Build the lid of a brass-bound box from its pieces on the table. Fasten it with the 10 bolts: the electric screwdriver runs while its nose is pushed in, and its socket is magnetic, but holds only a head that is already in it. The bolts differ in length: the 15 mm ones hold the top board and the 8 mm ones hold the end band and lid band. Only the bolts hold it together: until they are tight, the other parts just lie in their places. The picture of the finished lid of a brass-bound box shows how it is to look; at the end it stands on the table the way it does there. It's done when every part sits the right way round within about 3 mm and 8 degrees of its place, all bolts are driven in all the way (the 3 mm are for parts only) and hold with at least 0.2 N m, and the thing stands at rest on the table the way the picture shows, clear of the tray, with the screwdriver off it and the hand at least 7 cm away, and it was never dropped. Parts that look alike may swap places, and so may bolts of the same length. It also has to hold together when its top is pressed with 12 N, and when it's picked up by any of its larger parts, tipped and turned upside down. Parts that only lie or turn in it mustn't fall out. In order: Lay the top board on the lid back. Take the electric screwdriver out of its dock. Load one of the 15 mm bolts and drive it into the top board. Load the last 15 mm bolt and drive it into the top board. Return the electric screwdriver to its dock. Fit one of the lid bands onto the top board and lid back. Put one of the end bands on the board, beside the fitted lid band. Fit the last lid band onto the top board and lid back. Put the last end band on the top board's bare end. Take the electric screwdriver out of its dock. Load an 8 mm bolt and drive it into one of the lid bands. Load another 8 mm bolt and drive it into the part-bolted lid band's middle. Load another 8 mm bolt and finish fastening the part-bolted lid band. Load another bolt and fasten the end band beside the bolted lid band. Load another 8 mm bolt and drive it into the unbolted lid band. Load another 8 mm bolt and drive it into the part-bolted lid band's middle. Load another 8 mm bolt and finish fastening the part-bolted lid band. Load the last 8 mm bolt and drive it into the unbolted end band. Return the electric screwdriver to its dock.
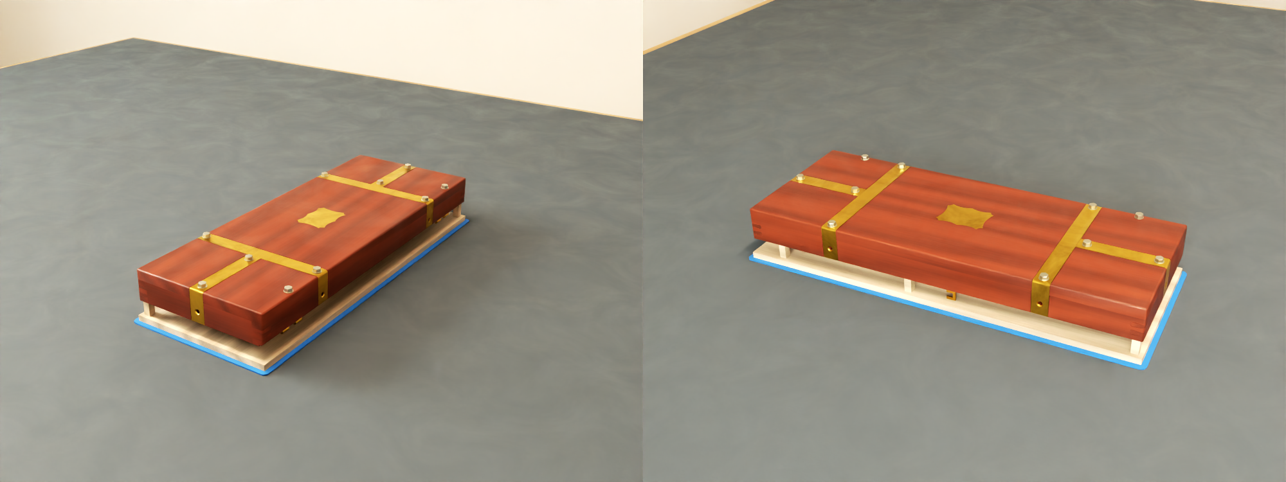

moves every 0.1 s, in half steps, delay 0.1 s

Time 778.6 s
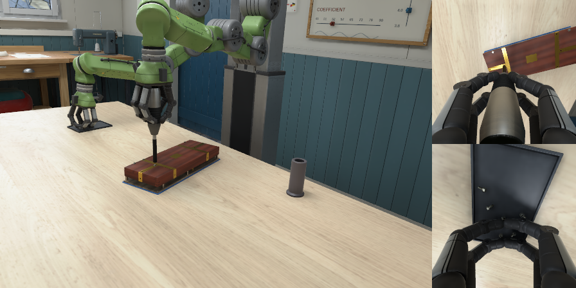C519 R373600588489599494586506450000t518493631i518507631m482506630r482494630e445541635 L465557475500600500574500567013t519514645i518485645m482488644r482512644e510504537

R510464498495512496500 L475464550520502517500i509528485m509523488r509477488e503494500
R517446493492526491500 L468464565527502524500i509528485m509523488r509477488e506498502
R529434485489542482500 L464472572530500526500i509528485m509523488r509477488e507500504
R532430478487554478500e491466495 L460482577533500529500i509528485m509523488r509477488
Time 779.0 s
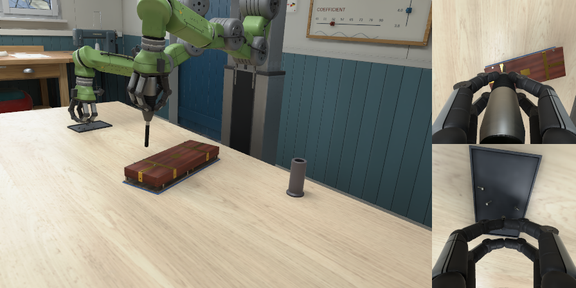C519 R375593587492599492581502441000t518493631i518507631m482506630r482494630e445538635 L459550485488598513575501567013t519514645i518485645m482488644r482512644e511504539

R536444473485562474500 L457494580535502530500i509528485m509523488r509477488e508514509
R538462472486566470500 L457500580536502529500i509528485m509523488r509477488
R535476472486566467500 L455500580535502530500i509528485m509523488r509477488
R538494475489566464500 L456508581535502530500i509528485m509523488r509477488e507536517
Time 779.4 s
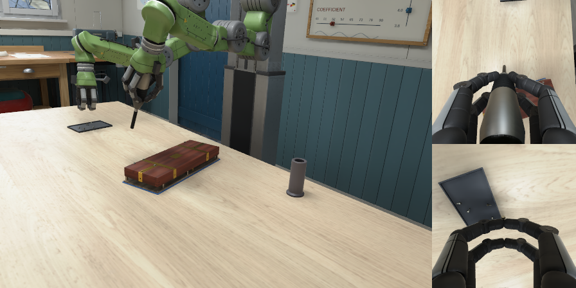C519 R382580581504598482546483413000t518493631i518507631m482506630r482494630e444530634 L449548502468588536575500566013t519514645i518485645m482488644r482512644e513506542

R536498473492566464500 L457518580533502529500i509528485m509523488r509477488
R536502473496564462500 L463536574533500526500i509528485m509523488r509477488
R536504473498564459500 L465554568529500525500i509528485m509523488r509477488
R536510473500562457500 L469566558524500521500i509528485m509523488r509477488
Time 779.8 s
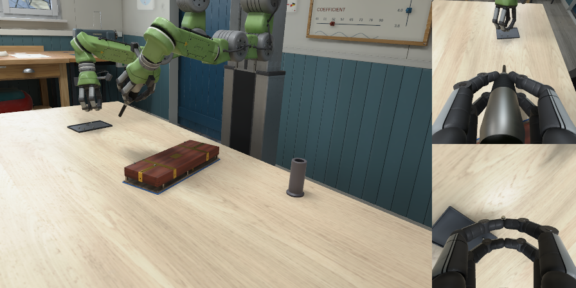C519 R390580575518594472494472404000t518493631i518507631m482506630r482494630e444527635 L440552519453568555576499566013t519514645i518485645m482488644r482512644e515514546

R539524473503562457500 L474568549521500518500i509528485m509523488r509477488
R539540473503558457500 L480558538517500514500i509528486m509523488r509477488
R539554473504554459500 L488540526509500511500i509528486m509523488r509477488
R532554478505546464500e497520497 L494522516505500507500i509528486m509523488r509477488
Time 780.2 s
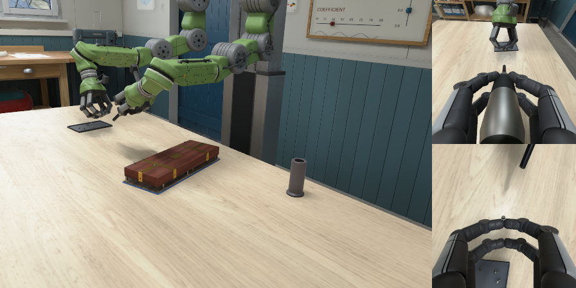C519 R398585569532587462445484418000t518493631i518507631m482506630r482494630e444526634 L433565529445552565576499565013t519514645i518485645m482488644r482512644e515523549

R523544486503532476500 Li509528486m509523488r509477488
R514526493502518486500 L502500504i509528486m509523488r509477488
Li509528486m509523488r509477488
R503502503 Li509528486m509523488r509477488
